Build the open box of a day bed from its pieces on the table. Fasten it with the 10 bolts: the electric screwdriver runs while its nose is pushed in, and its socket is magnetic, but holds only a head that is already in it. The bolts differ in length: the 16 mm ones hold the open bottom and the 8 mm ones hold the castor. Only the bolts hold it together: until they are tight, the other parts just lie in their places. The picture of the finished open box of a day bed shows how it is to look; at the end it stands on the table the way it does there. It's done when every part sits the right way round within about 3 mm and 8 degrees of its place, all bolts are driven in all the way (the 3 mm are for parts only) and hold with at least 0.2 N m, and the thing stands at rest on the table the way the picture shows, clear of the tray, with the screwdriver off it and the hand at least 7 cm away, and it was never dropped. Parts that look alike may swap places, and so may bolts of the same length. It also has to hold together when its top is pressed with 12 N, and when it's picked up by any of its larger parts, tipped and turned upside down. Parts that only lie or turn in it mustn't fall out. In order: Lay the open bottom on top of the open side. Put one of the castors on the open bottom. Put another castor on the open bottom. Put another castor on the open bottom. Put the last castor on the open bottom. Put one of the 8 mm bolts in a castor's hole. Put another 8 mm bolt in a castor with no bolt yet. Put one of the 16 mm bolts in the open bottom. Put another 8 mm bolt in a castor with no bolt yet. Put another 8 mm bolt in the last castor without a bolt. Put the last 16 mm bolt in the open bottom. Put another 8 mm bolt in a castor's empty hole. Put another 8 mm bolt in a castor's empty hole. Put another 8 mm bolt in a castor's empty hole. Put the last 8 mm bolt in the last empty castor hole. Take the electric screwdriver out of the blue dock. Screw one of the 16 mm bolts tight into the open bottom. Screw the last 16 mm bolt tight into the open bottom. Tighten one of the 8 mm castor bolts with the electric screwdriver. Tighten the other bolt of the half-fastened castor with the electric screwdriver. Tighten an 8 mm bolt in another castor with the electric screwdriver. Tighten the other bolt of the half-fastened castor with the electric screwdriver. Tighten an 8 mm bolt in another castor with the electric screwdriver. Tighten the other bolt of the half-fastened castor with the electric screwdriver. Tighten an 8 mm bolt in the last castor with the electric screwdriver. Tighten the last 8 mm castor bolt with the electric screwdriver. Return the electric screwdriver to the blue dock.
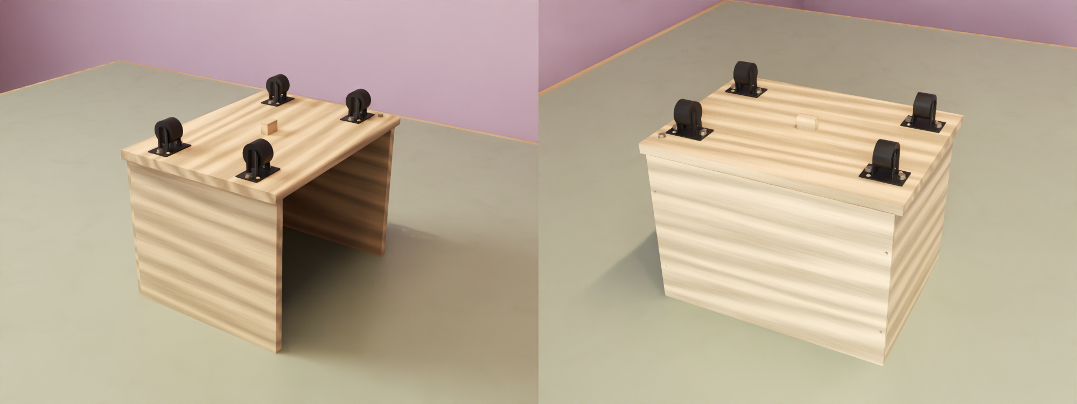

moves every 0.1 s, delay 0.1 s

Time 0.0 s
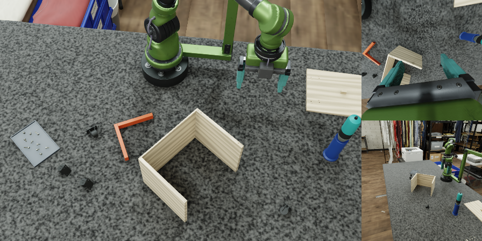C558 R549704405500600500599500487094e497648463

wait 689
R501501500500499500500
R505503499499497501500
R511507498498494502500
R520512497497489504500
R528517496495484505500
R537522496494480506500
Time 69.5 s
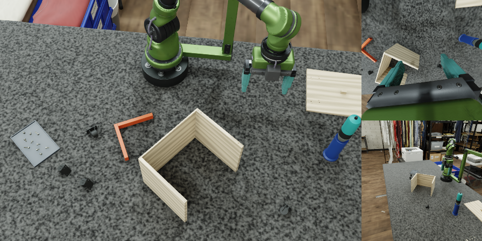C558 R554707405497600497600503497094e500649461

R543525498494477505460e526514483
R546527501494475504460e524516481
R547526505494475503460
R547525509495476501500e522517485
R546524513496476500500e519518483
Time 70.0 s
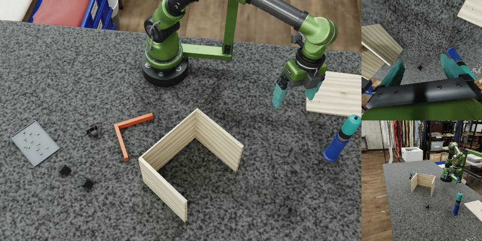C558 R576721405492598483592514537094e514657452

R545522515497477499500
R545522519498478498500e519518490
R544522524499478496500e517518489
R543522527500479495460e516518490
R542522530500480495462e517519493
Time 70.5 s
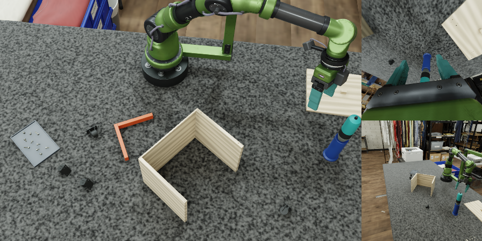C558 R600733414502597477569515571065e525667446

R541522532500481495500e517521493
R540522535501481494500e516522492
R538522536502482493500
R535522537503483492500e515521496
R532522537503484492500e514523494
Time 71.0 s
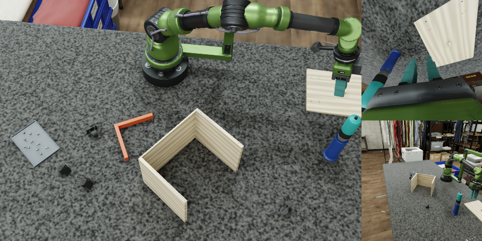C558 R622745432519597483541508591027e534678443

R527523533503486493500
R522523529502489494500
R515521521502493495500e508518496
R509518513501495497500
R504513505
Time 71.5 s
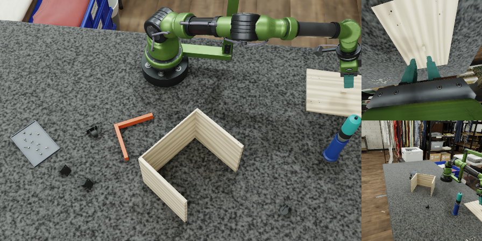C558 R635757448533594493519501598027e541689441

R501507502
R500503499
hold
hold
hold
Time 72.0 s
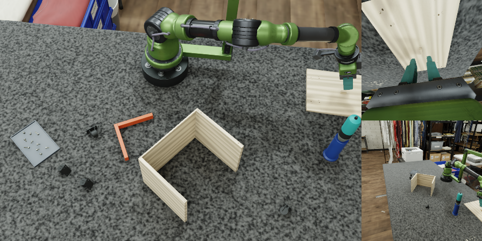C558 R636761449534594494517500599027e542691441

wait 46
R500501500
R500504500
R500508500
R501513500e501509496
R501517500500500499496
R500518500
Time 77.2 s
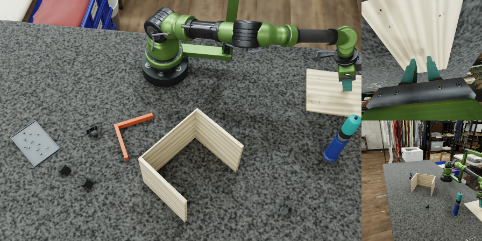C558 R636764449534594494517500599027e543693440

R500516500
R501512500500500500506
R500508501
R500505500
R500503499
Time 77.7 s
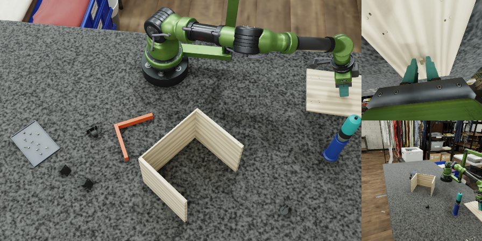C558 R637772450535594494517500599023e544697439

hold
hold
R500500500500500500476
hold
hold
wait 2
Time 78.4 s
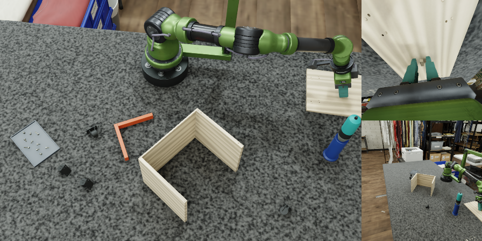C558 R637773449535594494517500599016e544697439

hold
hold
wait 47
R500498500
R500494500
R499487499
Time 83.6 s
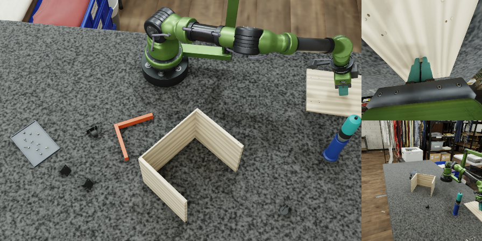C558 R636772449535594494517500599007e544697439

R497478497499499500500
R493470493499499501500
R490463488499498502500
R486458482498497502500
R483455477498497503500e482479494
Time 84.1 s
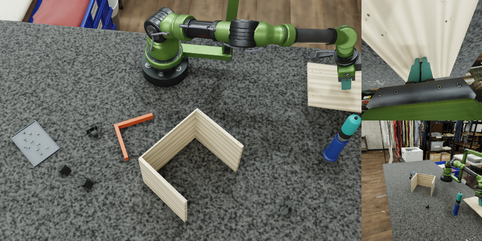C558 R633758445533594493515502599007e540690438

R481453475498497503500
R480451475498496503500
R480450477498496503500
R479450479498496504500
R477452479498496504500
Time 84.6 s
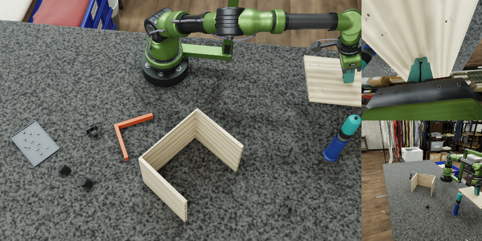C558 R623732433528596492507506600007e530678437

R476454477498496504500e486486502
R472460475499496504500
R469466474499495505500
R464472470499493505500
R459478467499492505500
